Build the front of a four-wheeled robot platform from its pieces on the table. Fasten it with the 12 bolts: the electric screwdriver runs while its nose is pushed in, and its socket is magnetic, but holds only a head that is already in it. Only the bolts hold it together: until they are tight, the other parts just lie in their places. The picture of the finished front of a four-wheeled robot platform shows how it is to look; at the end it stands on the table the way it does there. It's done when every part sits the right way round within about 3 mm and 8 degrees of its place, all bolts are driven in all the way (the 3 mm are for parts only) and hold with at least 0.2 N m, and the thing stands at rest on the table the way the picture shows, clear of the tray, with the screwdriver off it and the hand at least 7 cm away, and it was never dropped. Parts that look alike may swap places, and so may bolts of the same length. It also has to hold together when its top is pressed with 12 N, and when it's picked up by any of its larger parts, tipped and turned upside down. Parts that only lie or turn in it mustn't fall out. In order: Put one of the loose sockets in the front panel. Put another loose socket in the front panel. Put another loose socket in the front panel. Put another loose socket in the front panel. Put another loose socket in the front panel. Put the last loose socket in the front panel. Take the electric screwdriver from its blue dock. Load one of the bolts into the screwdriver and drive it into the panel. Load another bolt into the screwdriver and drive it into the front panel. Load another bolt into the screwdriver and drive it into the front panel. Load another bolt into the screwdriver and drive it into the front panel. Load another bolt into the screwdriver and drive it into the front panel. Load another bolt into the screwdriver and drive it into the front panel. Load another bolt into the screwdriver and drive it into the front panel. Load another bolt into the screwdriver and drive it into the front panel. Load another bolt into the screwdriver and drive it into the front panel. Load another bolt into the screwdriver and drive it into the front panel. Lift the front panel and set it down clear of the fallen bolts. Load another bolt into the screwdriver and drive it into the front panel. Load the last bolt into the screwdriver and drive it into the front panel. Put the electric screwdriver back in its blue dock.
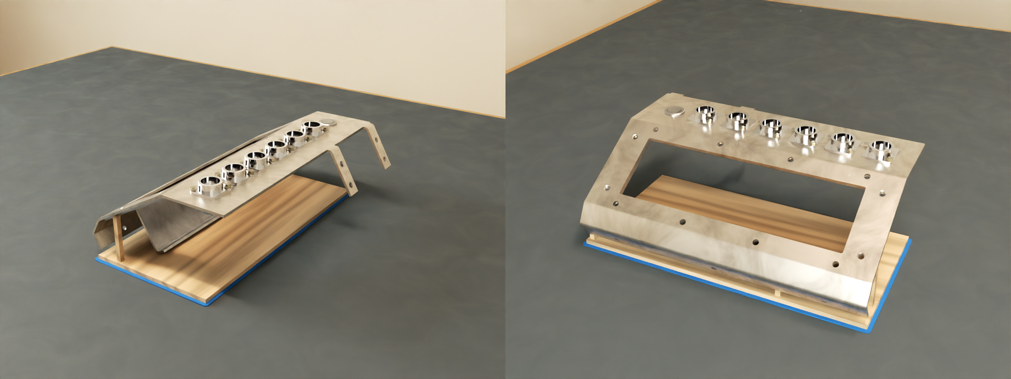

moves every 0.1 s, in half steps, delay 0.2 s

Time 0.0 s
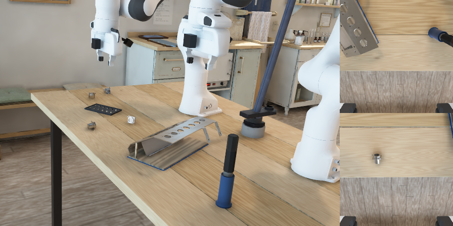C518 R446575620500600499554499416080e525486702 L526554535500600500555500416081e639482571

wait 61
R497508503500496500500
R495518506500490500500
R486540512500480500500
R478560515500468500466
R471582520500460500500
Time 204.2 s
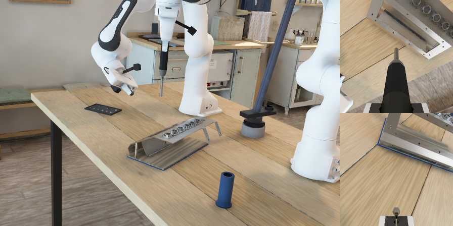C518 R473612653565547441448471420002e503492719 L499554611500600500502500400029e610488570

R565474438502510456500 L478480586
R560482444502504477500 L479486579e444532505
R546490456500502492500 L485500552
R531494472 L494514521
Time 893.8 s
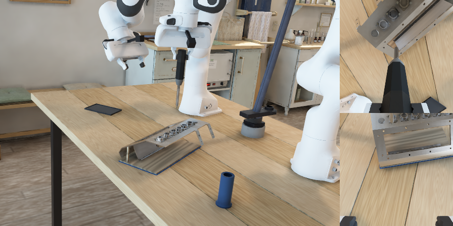C518 R472580639548577457433500426080e543483706 L519564598500600503403500475028e635483581

R500500500 L521530471
L505524494
hold
L499502501
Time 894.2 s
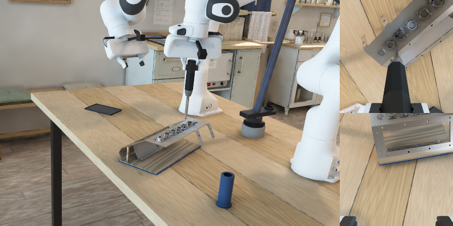C518 R472579638546578458433499426080e544483706 L525569591499600503403500475028e640483583

R500500500
L500498500
hold
hold
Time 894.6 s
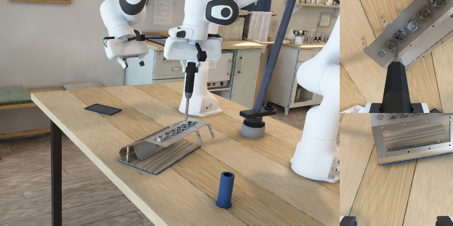C518 R472580638546578457433499426080e544483706 L525571591500600503403500475028e639483582

hold
L500500500
L499508499
L497516497
L499512499
hold
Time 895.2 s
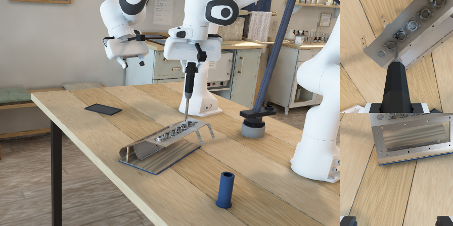C518 R472580638546578457433499426080e544483706 L525571591500600503403500475028e639483582

hold
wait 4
L499498499
hold
L500500497
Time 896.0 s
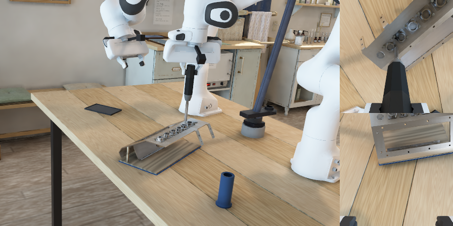C518 R472580638546578457433499426080e544483706 L524573591500600503403500475028e638483582

hold
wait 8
L500502500
L499504499
L499504499
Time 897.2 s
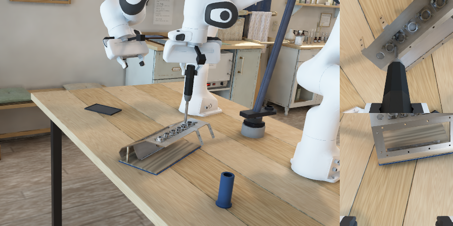C518 R472580638546578457433499426080e544483706 L524573590500600503403500475028e638483582

L500502500
L500500500499500501500
hold
hold
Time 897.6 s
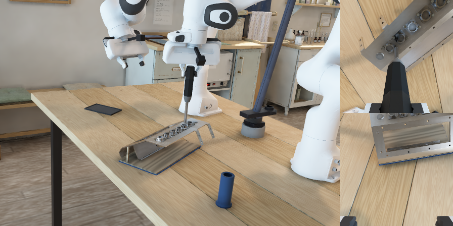C518 R472580638546578457433499426080e544483706 L524574590500600503403500475028e637483581

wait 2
L500500500
L501500501
L501502501
L501504501
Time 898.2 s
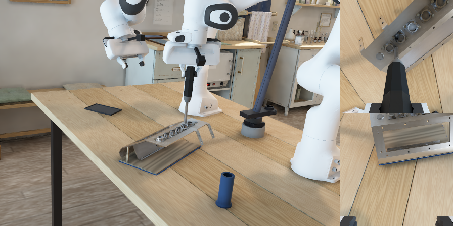C518 R472580638546578457433499426080e544483706 L524574590500600503403500475028e638483582

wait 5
L500506500
L501510501
L501512501
L501512501
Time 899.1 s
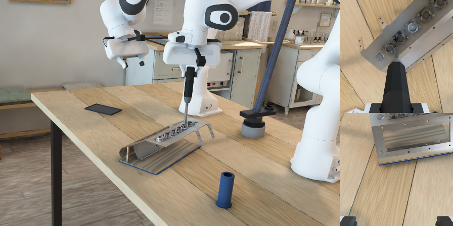C518 R472580638546578457433499426080e544483706 L525575591499600502403500475028e638483582

L501512501
hold
hold
hold
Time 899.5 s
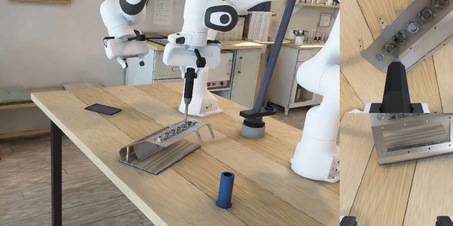C518 R472580638546578457433499426080e544483706 L525576591499600502403500475028e637483581

L500508500
L500510500
L500512500
L501514501
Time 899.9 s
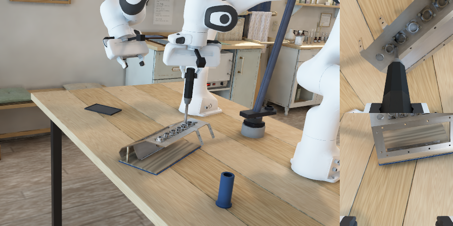C518 R472580638546578457433499426080e544483706 L525576591499600502403500475028e637483581

hold
hold
L500514500
hold
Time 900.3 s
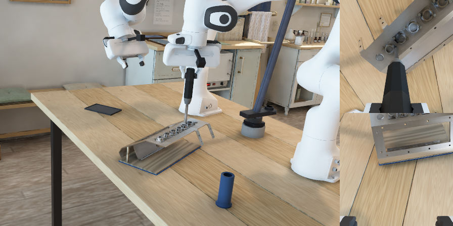C518 R472580638546578457433499426080e544483706 L525576591500600502403500474028e637483581

hold
L501514501
hold
L501516501
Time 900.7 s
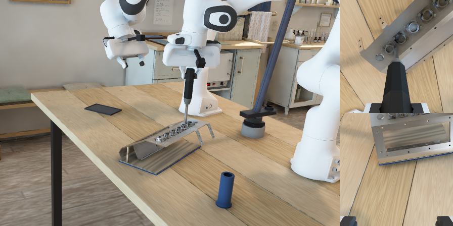C518 R472580638546578457433499426080e544483706 L524576591500600502403500474028e637483581

hold
hold
hold
hold
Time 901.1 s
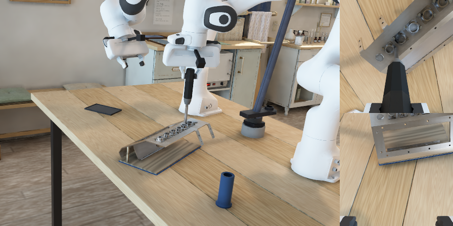C518 R472580638546578457433499426080e544483706 L524576591500600502403500474028e637483581

hold
hold
hold
hold
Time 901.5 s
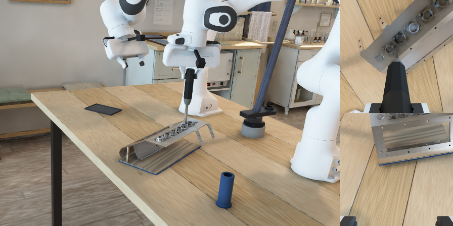C518 R472580638546578457433499426080e544483706 L524577591500600502403500474028e637483581

hold
hold
hold
L501514501
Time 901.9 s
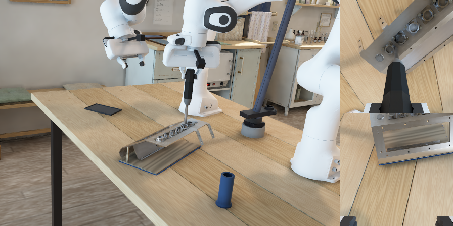C518 R472580638546578457433499426080e544483706 L525577591500600502403500474028e636483581

hold
hold
hold
hold
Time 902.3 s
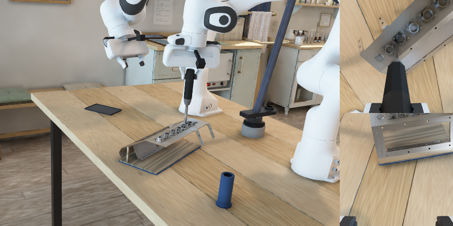C518 R472580638546578457433499426080e544483706 L525577591500600502403500474028e636483581

hold
L501514499
hold
hold
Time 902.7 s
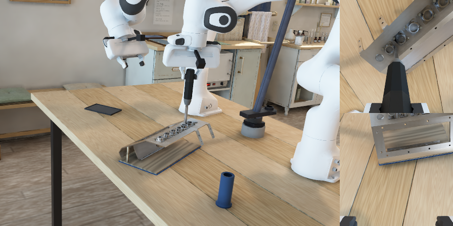C518 R472580638546578457433499426080e544483706 L525577591500600502403500475028e636483581

L501514501
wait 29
L501508501
L503498500
L503482500
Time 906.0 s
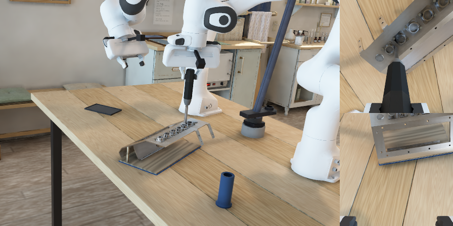C518 R472580638546578457433499426080e544483706 L524577591500600502403500475028e636483581

L501466499
L498450490
L492444471
L487448452
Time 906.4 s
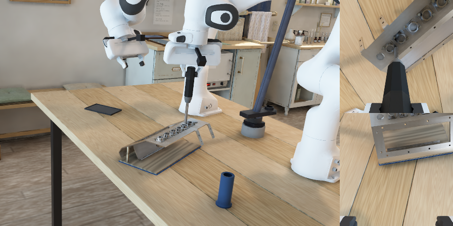C518 R472580638546578457433499426080e544483706 L525572590499600502403500475028e640483582

L483452441
L484462447
L488472459
L493484478
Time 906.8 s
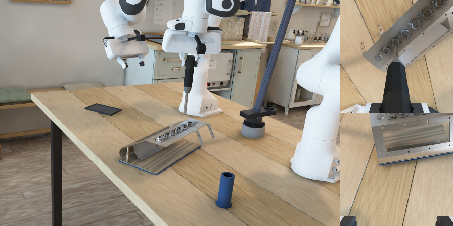C518 R472580638546578457433499426080e544483706 L523562582499600502403500475028e640483582

L498492490
hold
L500498500
hold
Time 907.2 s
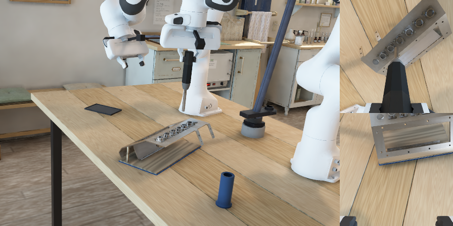C518 R472580638546578457433499426080e544483706 L521559576499600502403500475028e639483581

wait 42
L503498494
L509500484
L517504464
L527508441
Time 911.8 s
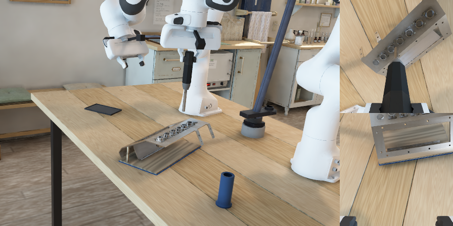C518 R472580638546578457433499426080e544483706 L522559575499600502403500475028e640483581

L535512421
L540514409
L544514405
L546512406
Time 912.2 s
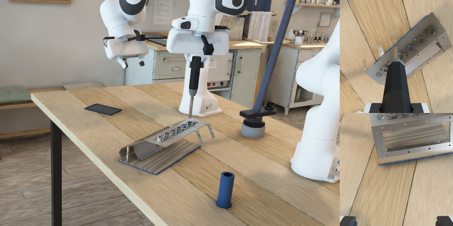C518 R472580638546578457433499426080e544483706 L527561562499600503403500475028e643483581

L543510406
L541514405
L540514404
L539514405499498499500
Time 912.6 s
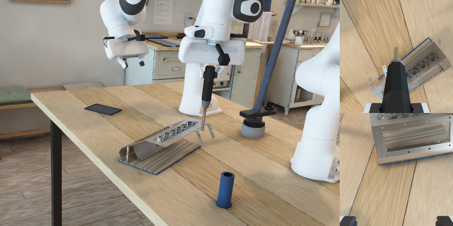C518 R472580638546578457433499426080e544483706 L537564542499600503403499475028e647483581

L539512405
L541514405
L542514408499500499500
L540512415
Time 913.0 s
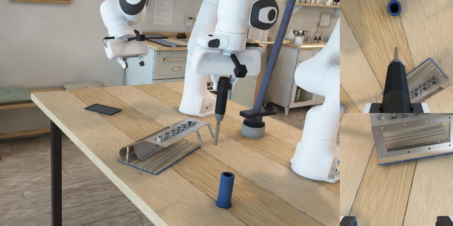C518 R472580638546578457433499426080e544483706 L545567522499600502403500474028e646483578

L533508432
L521504454
L510500474
hold
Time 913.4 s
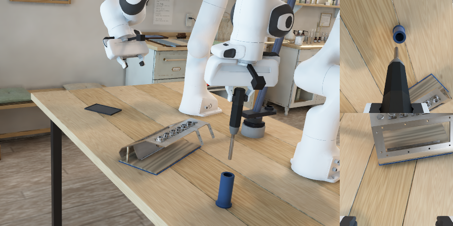C518 R472580638546578457433499426080e544483706 L553570505500600502403500475028e644482574

L500498497
hold
hold
L499498501
hold
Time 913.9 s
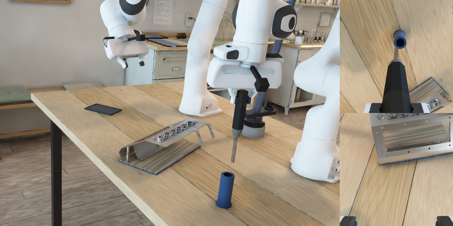C518 R472580638546578457433499426080e544483706 L554570503500600502403500474028e643482573

hold
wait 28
L497506497
L493520493
L490538491
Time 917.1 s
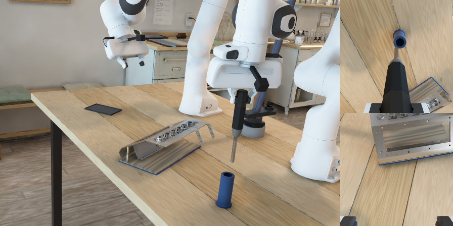C518 R472580638546578457433499426080e544483706 L554570503500600502403500474028e643482574

L490550493
L493562496
L497568500
L499566501
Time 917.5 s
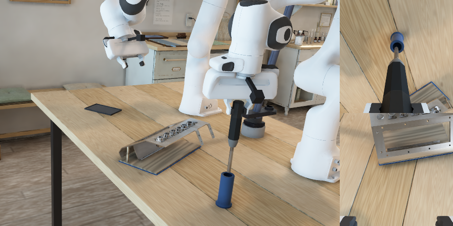C518 R472580638546578458433499426080e544483706 L552581501500600502403500474028e638482568

L500558500
L500548500
L501536499
L500522500
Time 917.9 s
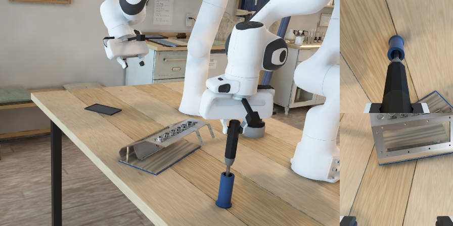C518 R472580638546578458433499426080e544483706 L551594501500600502403500474028e632482563

hold
hold
hold
hold
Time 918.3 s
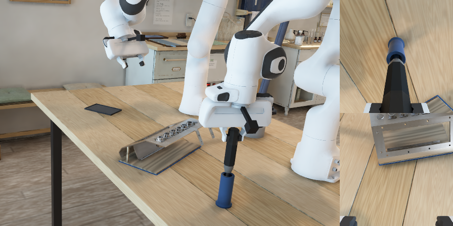C518 R472580638546578457433499426080e544483706 L551597501500600502403500474028e631483562

L501500499
L501504499
L503510497
L501512499501502501500
L501510499
L500508500500500500500
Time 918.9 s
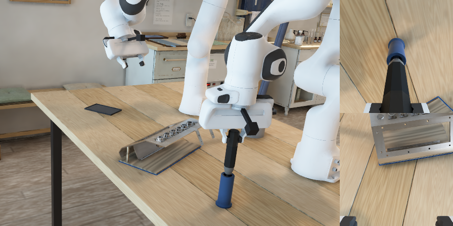C518 R472580638546578457433499426080e544483706 L552599501500600502403500475028e630483562

L501506501
L501508501
L500508500
L500508500
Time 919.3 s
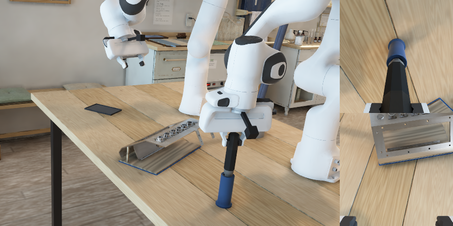C518 R472580638546578457433499426080e544483706 L552601501500600502403500475028e629483560

L500504500
L500502500
hold
hold
hold
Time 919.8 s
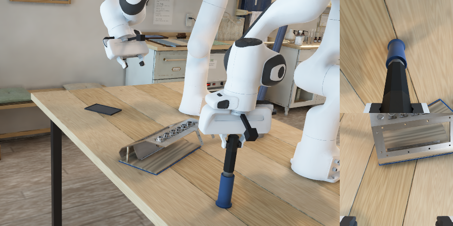C518 R472580638546578457433499426080e544483706 L552602501499600502403500475028e628483560

L500504500500500500532
hold
hold
hold
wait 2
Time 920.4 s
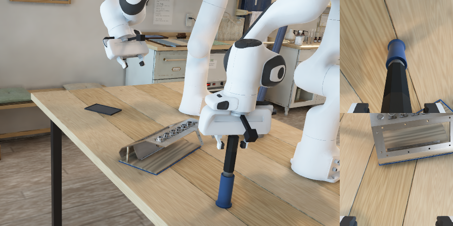C518 R472580638546578457433499426080e544483706 L552602501500600503403500475060e628483559

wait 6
L500494500
L500482500
L499462499
L500442497
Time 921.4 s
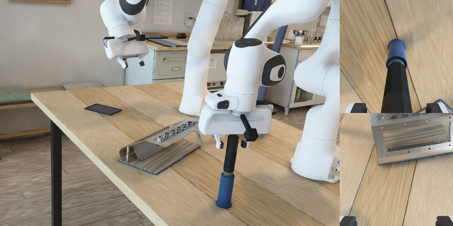C518 R472580638546578457433499426080e544483706 L552601501500600502403500475060e628483560

L501424499500500500520
L500416497
L500422497
L500442497
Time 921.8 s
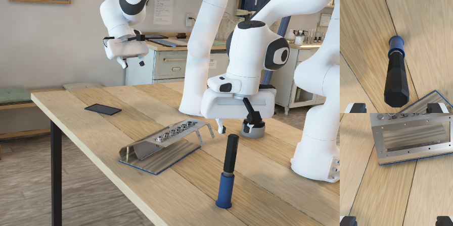C518 R472580638546578457433499426080e544483706 L552586501499600502403500475076e636482566

L500464500
L500484500
hold
hold
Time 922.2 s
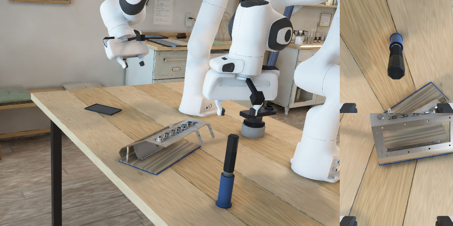C518 R472580638546578457433499426080e544483706 L552577500499600502403500475080e639482569

hold
hold
hold
hold
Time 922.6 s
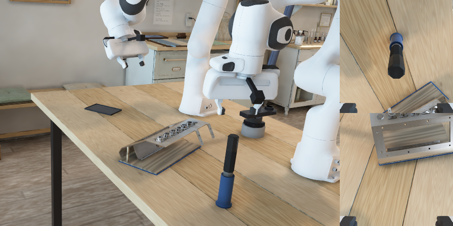C518 R472580638546578457433499426080e544483706 L552577500499600502403500475080e639482569

hold
hold
hold
hold
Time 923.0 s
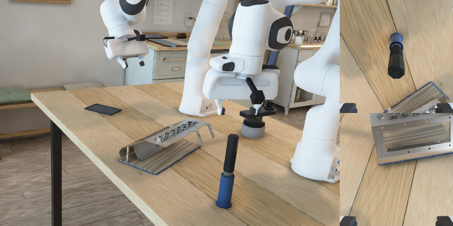C518 R472580638546578457433499426080e544483706 L552577500499600502403500475080e639482569

done
